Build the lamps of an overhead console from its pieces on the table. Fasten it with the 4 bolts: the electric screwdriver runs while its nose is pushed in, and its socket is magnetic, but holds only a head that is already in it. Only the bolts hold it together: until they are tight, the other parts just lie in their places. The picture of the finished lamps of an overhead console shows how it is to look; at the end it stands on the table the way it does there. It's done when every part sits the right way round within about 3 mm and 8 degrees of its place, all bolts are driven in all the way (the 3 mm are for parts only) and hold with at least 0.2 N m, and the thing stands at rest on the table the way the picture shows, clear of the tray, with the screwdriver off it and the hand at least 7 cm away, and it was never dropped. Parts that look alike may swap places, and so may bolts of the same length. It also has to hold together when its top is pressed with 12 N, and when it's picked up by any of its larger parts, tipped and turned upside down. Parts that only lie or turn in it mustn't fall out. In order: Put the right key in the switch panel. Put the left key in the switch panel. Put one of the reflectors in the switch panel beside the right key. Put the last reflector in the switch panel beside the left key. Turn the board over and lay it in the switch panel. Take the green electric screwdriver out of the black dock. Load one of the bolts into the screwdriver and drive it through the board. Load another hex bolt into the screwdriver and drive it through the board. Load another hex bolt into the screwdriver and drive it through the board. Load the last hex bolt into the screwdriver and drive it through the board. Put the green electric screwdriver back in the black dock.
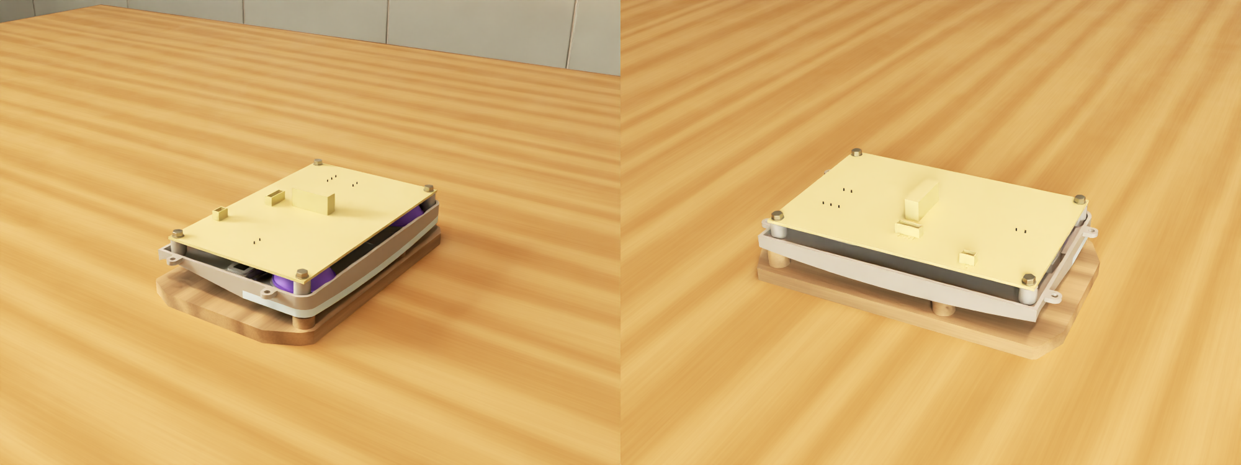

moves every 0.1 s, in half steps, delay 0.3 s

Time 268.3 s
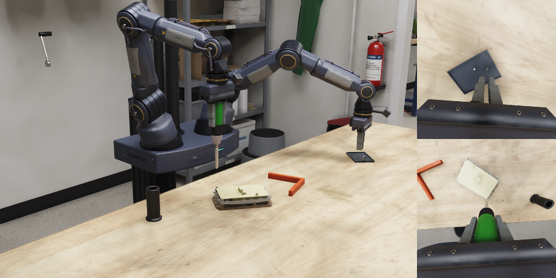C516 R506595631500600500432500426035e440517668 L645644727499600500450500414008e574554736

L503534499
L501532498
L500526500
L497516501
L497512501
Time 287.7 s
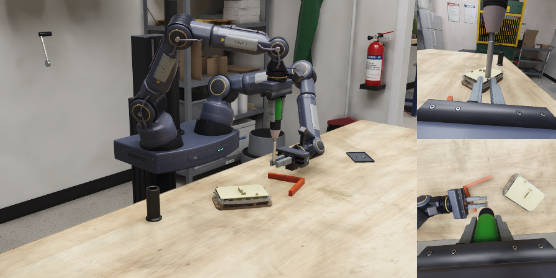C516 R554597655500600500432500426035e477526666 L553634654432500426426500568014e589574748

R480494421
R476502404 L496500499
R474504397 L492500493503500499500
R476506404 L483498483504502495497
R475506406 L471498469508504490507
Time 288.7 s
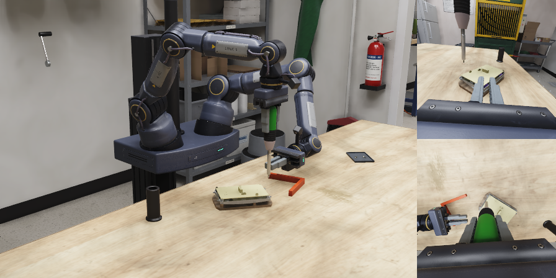C516 R546597619500600500432500426035e475532655 L547635647431510428428499569011e586571742

L449504445516504481500
L461512457512504485500
L474524473508502490500
L489530489504500495497
L496530499503500499500
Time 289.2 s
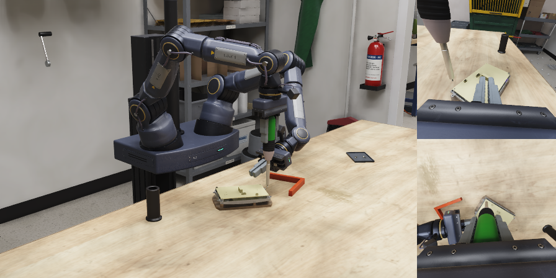C516 R545603616500600500432500426035e475534652 L533636630431533436432500573005e572563727

L499522502
L499514502
L499506502
hold
hold
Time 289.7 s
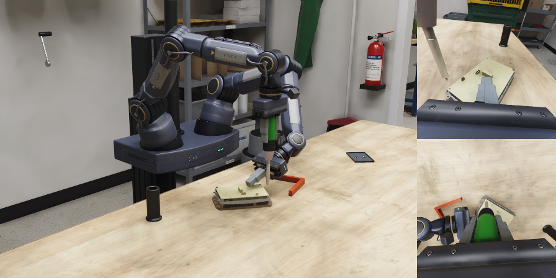C516 R545603616500600500432500426035e476534653 L530643628431537438433499574000e569566721

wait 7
L499500502
L499506502
L499510502
L499512502
L499514502
L499516502
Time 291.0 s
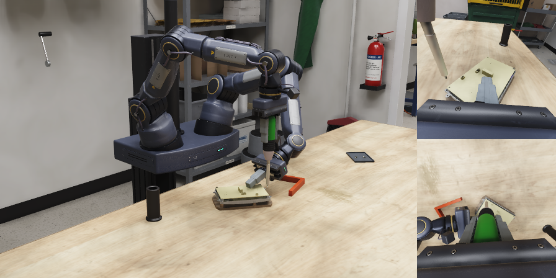C516 R545603616500600500432500426035e476534652 L530644627431537438433499574000e569567721

R499498502
hold
hold
hold
hold
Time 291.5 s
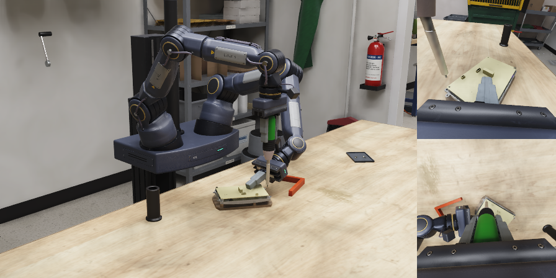C516 R545603616500600500432500426035e476534652 L530644627431535437433500574000e570569720

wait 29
R499500502
R500508500
R500516500
R499520502
R499520502
R499518502
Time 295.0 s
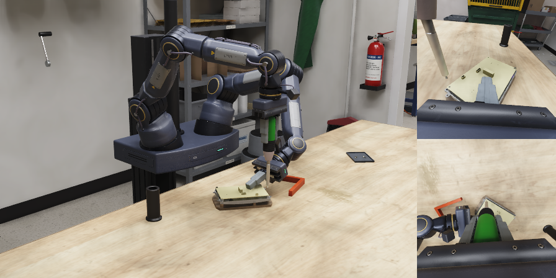C516 R545604616500600500432500426035e476534652 L530644627431535437433499574000e570569720

R500512500
R499508502
hold
hold
hold
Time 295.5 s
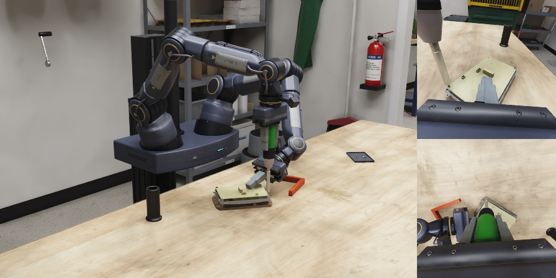C516 R545609616500600500432500426035e476535651 L530644627431535437433499574000e570569720

L498516506503500497500
hold
hold
hold
hold
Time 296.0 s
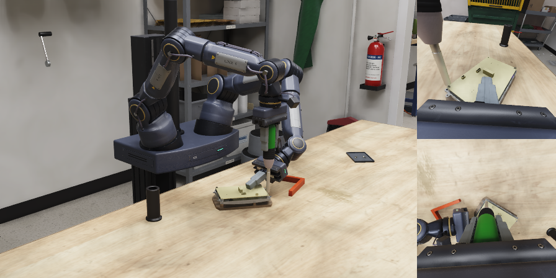C516 R545609616501600500432500426035e476535651 L530644627431535437433500574000e570569720

hold
R497500501
R497498501
hold
R496498500
R498498499
hold
R502496501
R503496503
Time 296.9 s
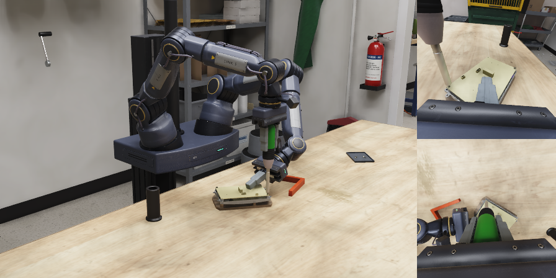C516 R545610616501600500432500426035e476535651 L530644627431535437433500574000e570569720

R500496504
R498496506
R495496502
hold
R496496499
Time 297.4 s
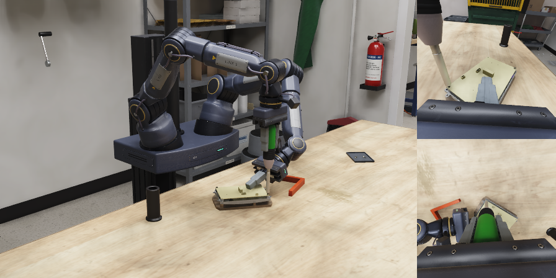C516 R545610616500600500432500426035e477536651 L530644627431535437433500574000e570569720

R499496497502500501500
R501496498
R504498501
R503498503
R502498505
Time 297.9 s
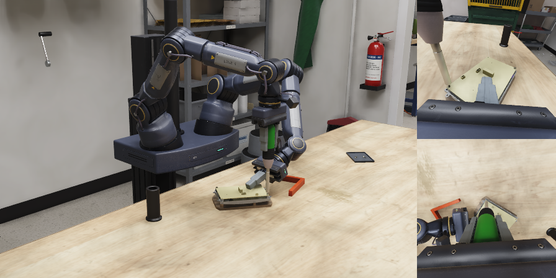C516 R545609616501600500432501426035e476535651 L530644627431535437433500574000e570569720

R499498504
R497498501
R497498501
hold
hold
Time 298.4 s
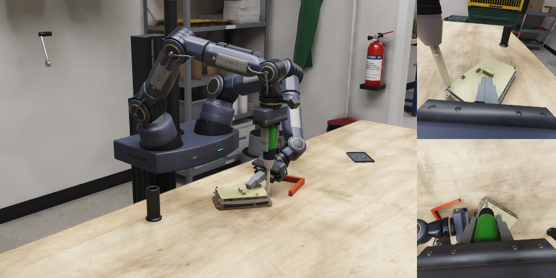C516 R545610616500600500432500426035e477536651 L530644627431535437433500574000e570569720

hold
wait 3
R499498502
R499502502
R499508502
R499510502
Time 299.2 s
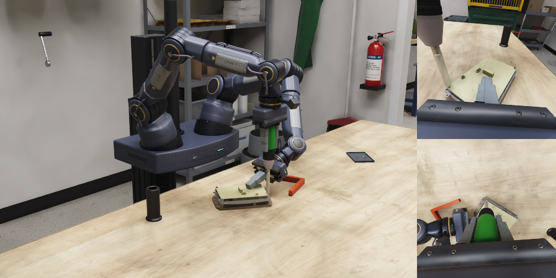C516 R545610616500600500432500426035e476536651 L530644627431535437433500574000e570569721

R499510502
R499510502
hold
hold
hold
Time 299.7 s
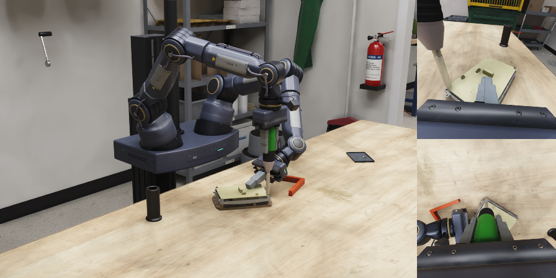C516 R545611616500600500432500426035e477536651 L530644627431535437433500574000e570569720

R497508501
R499508502
hold
hold
hold
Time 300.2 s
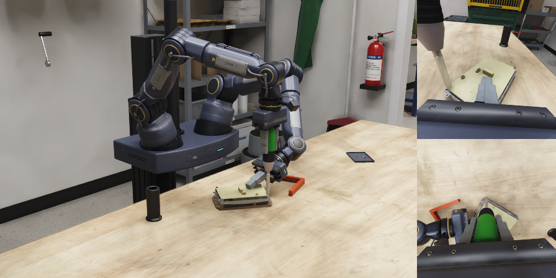C516 R545612616500600500432500426035e477536651 L530644627431535437433500574000e570569720

R499508502
hold
hold
hold
R497508501
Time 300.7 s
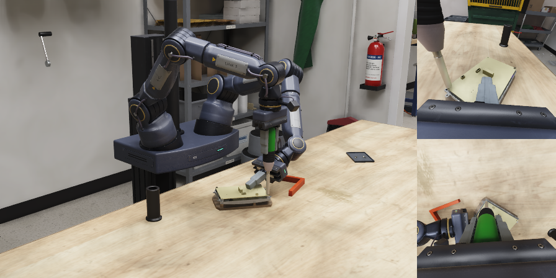C516 R545612616500600500432500426035e477536651 L530644627431535437433500574000e570569720

hold
hold
hold
hold
R499508502
